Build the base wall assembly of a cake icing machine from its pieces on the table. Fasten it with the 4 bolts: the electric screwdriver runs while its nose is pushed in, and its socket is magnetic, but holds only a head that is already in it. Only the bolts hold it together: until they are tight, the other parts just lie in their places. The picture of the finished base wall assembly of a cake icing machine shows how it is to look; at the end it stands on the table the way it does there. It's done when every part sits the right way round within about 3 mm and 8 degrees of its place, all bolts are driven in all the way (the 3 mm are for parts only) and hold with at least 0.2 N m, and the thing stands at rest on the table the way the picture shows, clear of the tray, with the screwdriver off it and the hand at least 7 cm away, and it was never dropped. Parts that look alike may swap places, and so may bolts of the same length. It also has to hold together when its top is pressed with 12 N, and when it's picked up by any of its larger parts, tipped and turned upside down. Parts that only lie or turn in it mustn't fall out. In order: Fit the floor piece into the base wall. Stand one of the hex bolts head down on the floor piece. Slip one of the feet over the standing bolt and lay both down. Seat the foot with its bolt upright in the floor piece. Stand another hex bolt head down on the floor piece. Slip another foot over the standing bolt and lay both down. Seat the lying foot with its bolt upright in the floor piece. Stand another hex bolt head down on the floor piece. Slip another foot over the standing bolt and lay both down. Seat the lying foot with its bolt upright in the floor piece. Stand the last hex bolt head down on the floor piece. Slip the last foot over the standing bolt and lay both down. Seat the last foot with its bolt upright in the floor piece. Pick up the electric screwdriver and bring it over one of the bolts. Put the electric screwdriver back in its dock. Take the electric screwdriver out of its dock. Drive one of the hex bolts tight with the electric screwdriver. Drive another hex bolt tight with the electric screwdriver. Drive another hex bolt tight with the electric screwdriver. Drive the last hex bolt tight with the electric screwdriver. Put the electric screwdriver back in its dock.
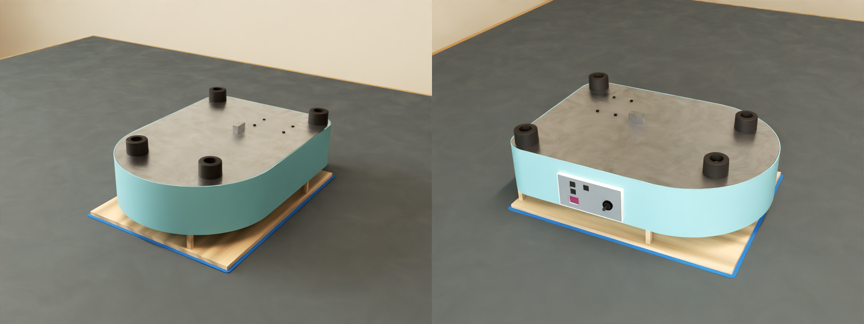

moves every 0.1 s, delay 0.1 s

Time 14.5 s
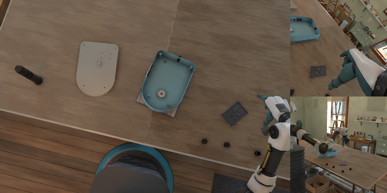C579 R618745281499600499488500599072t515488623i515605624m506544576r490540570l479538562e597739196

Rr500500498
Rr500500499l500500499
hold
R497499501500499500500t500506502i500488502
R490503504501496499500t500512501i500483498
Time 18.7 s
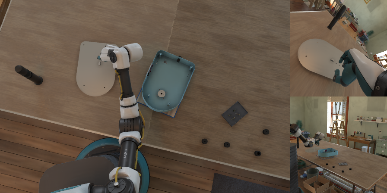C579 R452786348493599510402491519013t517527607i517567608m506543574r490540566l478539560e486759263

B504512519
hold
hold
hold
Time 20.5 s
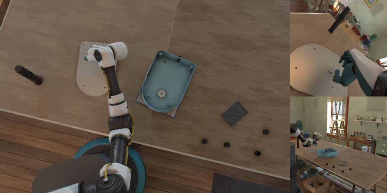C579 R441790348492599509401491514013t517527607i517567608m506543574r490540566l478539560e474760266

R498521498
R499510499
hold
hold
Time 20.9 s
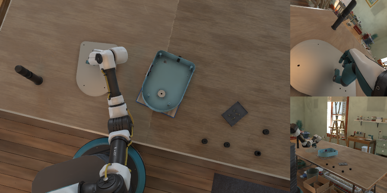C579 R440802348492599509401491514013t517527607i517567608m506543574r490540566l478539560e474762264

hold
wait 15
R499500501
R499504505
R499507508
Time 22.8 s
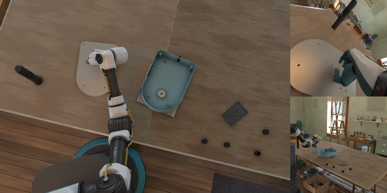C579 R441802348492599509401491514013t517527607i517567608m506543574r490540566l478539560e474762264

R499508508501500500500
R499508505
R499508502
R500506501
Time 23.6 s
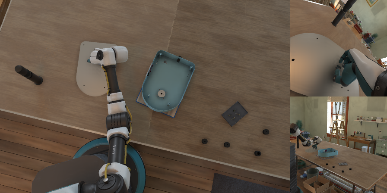C579 R440808352492599510401491514013t517527607i517567608m506543574r490540566l478539560e472759267

hold
hold
R499499499
R500500500
R500501500
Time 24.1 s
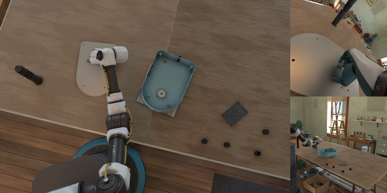C579 R440808352492599510401491514013t517527607i517567608m506543574r490540566l478539560e472759267

R500502500
R499502499
R499502499
R500498499
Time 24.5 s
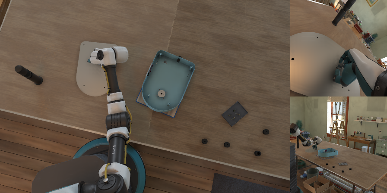C579 R440809352492599510401491514013t517527606i517567608m506543574r490540566l478539560e472759268

hold
hold
R499498498
hold
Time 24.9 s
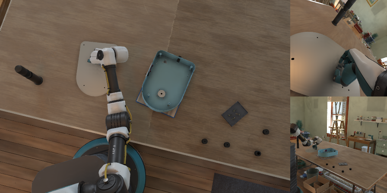C579 R441809352492599510401491514013t517527606i517567608m506543574r490540566l478539560e472759268

hold
Rt500505500i501494500
hold
hold
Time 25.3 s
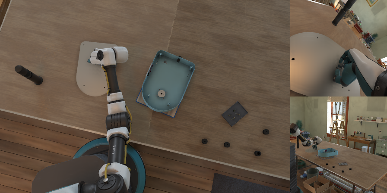C579 R440809352492599510401491514011t517528607i517566608m506543574r490540566l478539560e472759267

Ri500494500
Rt500501500i500495500
Rt500502500i500494500
Rt500503500i501494500
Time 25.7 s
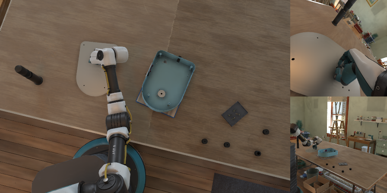C579 R440809352492599510401491514003t517532607i518558609m506543574r490540566l478539560e472759267

Rt500504500i501494499
Rt500504500i500499499
Rt501502498i501496497
R500499499t501509494i502490493m500500497r500500498l500500498
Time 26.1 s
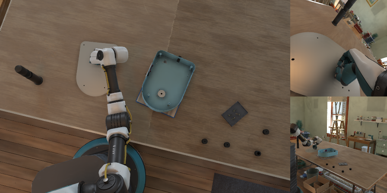C579 R440809352492599510401491514000t517535607i519554609m506543574r490540566l478539560e472759267

Rt502514490i503484489r500500497l501500497
R499499499t502515491i503484489m500500497
R499500499t502516491i503483489m500500497r500500497l501501497
Rm500500497r500500497
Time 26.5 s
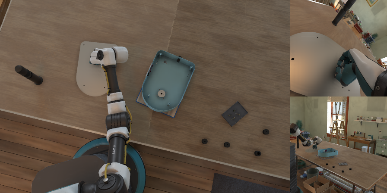C579 R440809352492599510401491514000t518535606i520554608m506544571r490540564l479539557e472759267

Rm500500497l500500498
Rt503517490m500500497r500500497l500500498
Rm500500497l500500498
Rm500500497r500501497l500501498
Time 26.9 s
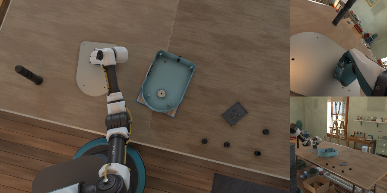C579 R440809352492599510401491514000t517535606i519554608m506544568r491540560l479540554e472759268

Rm500500497l500501498
Rm500501498
Rm500501498r499501499
R500500499l500501499
R500497499r499501499
R500495499r500501499
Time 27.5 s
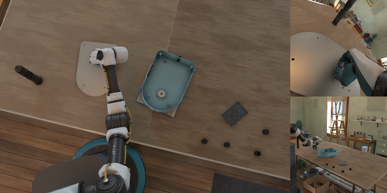C579 R440809352492599510401491514000t517535606i519554608m506545563r490541557l478541552e472759268

R500492499r500502499
R500489499
R500482500
R499474500i504484487
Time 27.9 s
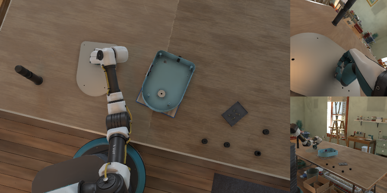C579 R441808352492599510401491514000t517535607i519553609m506545563r490543556l478542551e472759267

R499465499
R499461499
R499461498
R500463498
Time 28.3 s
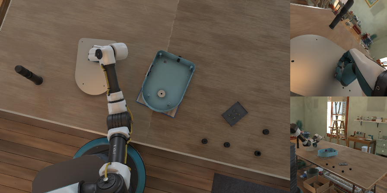C579 R441797352492599510401491514000t517535607i519553609m506545563r490543556l478542551e473759268

R500463498
R500463499
R499469499
R499477499
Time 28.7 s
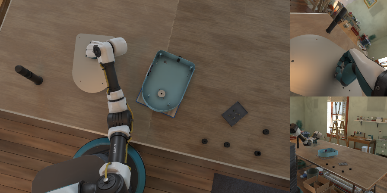C579 R441784352492599510401491514000t517535607i519553609m506545563r490543556l478542551e474757269

R499486498
hold
hold
hold
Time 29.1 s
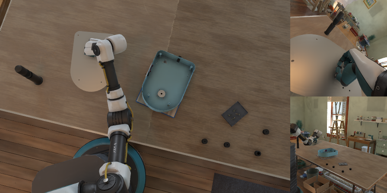C579 R441779352492599510401491514000t517535607i519553609m506545563r490543556l478542551e474756271

hold
hold
hold
hold
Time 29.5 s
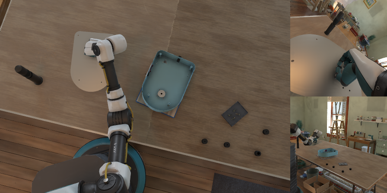C579 R441779352492599510401491514000t517535607i519553609m506545563r490543556l478542551e474756271

hold
hold
hold
hold
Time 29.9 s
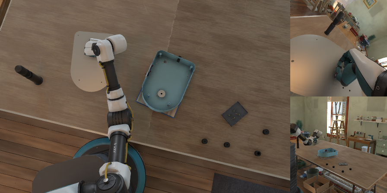C579 R441779352492599510401491514000t517535607i519553609m506545563r490543556l478542551e474756271

hold
hold
hold
hold
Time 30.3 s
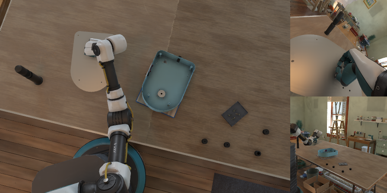C579 R441779352492599510401491514000t517535607i519553609m506545563r490543556l478542551e474756271

hold
hold
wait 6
R498494499
R495488499t502517489
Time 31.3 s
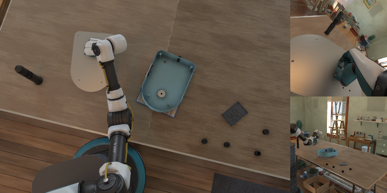C579 R441779352492599510401491514000t517535607i519553609m506545563r490543556l478542551e474756271

R490481499
R485473500
R482469501
R483467502501500500500
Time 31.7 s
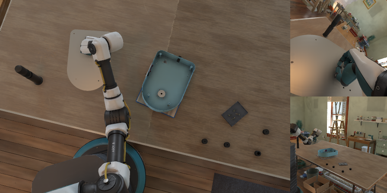C579 R437773352492599510401491514000t517535607i519553609m506545563r490543556l478542551e471754272

R485470502
R489479500
R492489499
R496496498
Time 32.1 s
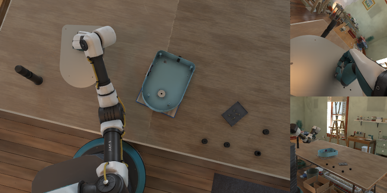C579 R431765354492599511401490514000t517535607i519553609m506545563r490543556l478542551e466749275

hold
hold
hold
hold
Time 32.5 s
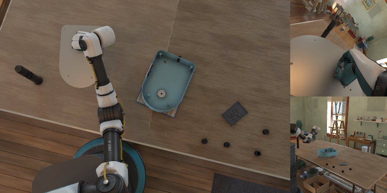C579 R431765354492599511401491514000t517535607i519553609m506545563r490543556l478542551e465749275

B500499499
B498495497
B495489493
B492481488
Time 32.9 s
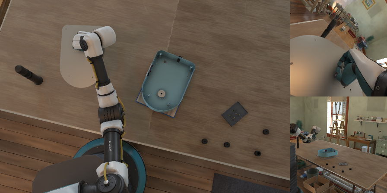C579 R431765354492599511401491514000t517535607i519553609m506545563r490543556l478542551e466749275

B489474483
B486468480
B484464477
B482460474
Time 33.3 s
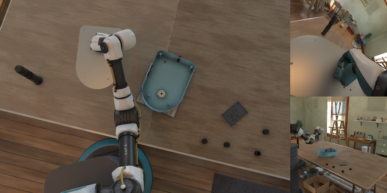C579 R454765351493599511402491519000t517535607i519553609m506545563r490543556l478542551e482750272

B481458472
B480456471
B480455471
B481457472
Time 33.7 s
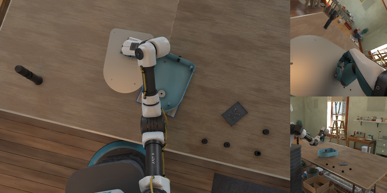C579 R484765347493599512404491527000t517535607i519553609m506545563r490543556l478542551e507749264

B482460474
B483462476
B485467479
R498495499 B488472482
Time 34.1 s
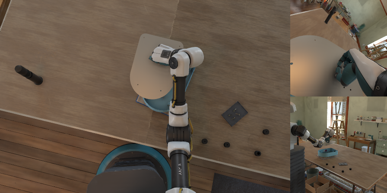C579 R519765338494599512407490535000t517535607i519553609m506545563r490543556l478542551e532749255

B491479486
B494486490
B497493495
hold
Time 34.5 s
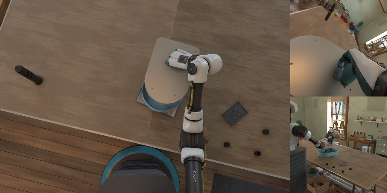C579 R533765334495599513408490538000t517535607i519553609m506545563r490543556l478542551e545749249

hold
hold
hold
hold
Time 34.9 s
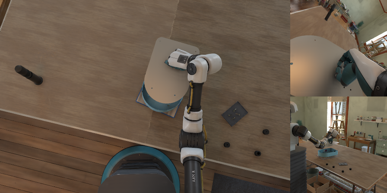C579 R533765334495599513408491538000t517535607i519553609m506545563r490543556l478542551e546749249

hold
hold
hold
hold
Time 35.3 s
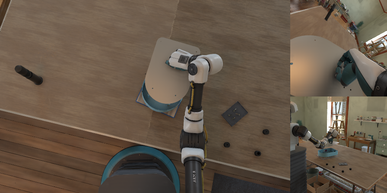C579 R533765333495599513408490538000t517535607i519553609m506545563r490543556l478542551e546749249

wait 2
R499497498
R499504498t503517489
R499513498
R500522497
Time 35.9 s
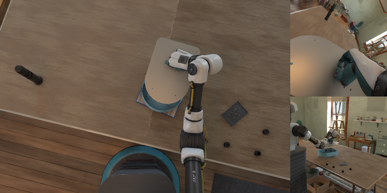C579 R533765333495599513408490538000t517535607i519553609m506545563r490543556l478542551e546750249

R501526497
R501522498
R500515498
R499504498
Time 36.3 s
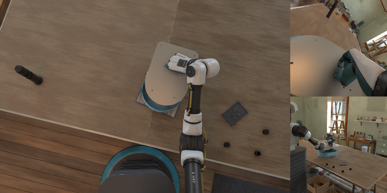C579 R534776333495599512408490538000t517535607i519553609m506545563r490543556l478542551e546753246

R499499498
hold
hold
hold
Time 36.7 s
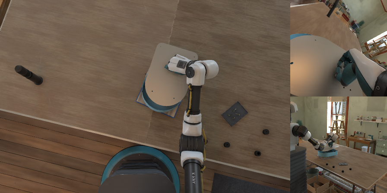C579 R534779333495599513408490538000t517535607i519553609m506545563r490543556l478542551e546754245

hold
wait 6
Rt503517490
hold
hold
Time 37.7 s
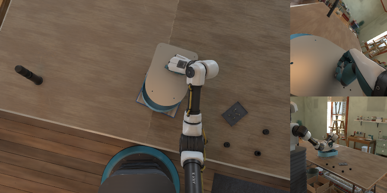C579 R534779333495599513408490538000t517535607i519553609m506545563r490543556l478542551e546754245

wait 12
Ri504483486
hold
hold
hold
hold
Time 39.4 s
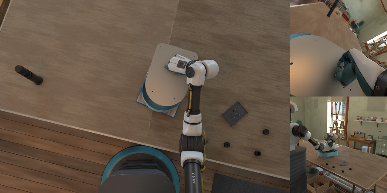C579 R534779333495599513408490538000t517535607i519553609m506545563r490543556l478542551e546754245

hold
hold
hold
hold
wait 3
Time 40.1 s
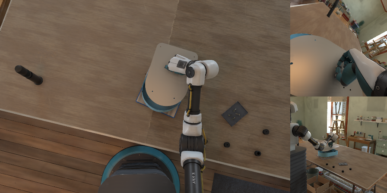C579 R534779333495599513408490538000t517535607i519553609m506545563r490543556l478542551e546754245

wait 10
R499497498501501501500
R498500498501502501500
R498503499500503502500
R498504500
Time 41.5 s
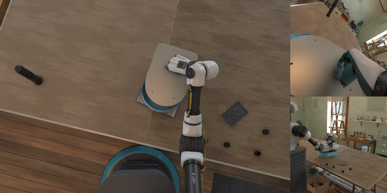C579 R534780333494599513409489539000t517535607i519553609m506545563r490543556l478542551e547755244

R499505499
R499506498499500500500
R499506499
R499506499499500501500
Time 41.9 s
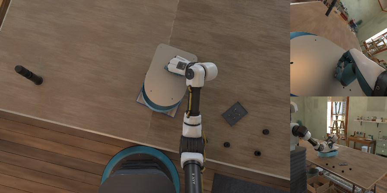C579 R533784333493599513410488541000t517535607i519553609m506545563r490543556l478542551e547756243

R499506499
R499505499499500500500
R499502499
hold
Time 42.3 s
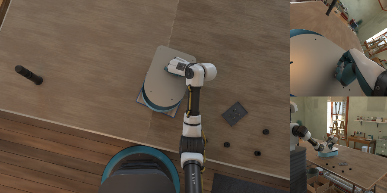C579 R533788333492599511410488541000t517535607i519553609m506545563r490543556l478542551e546756243

hold
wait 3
R498496497
R497496495
R496496493
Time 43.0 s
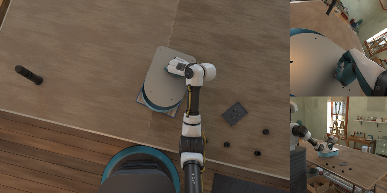C579 R533789333492599511410488541000t518535607i519553609m506545563r490543556l478542551e546756243

R496495492
R496495492
R496496492
R497496493
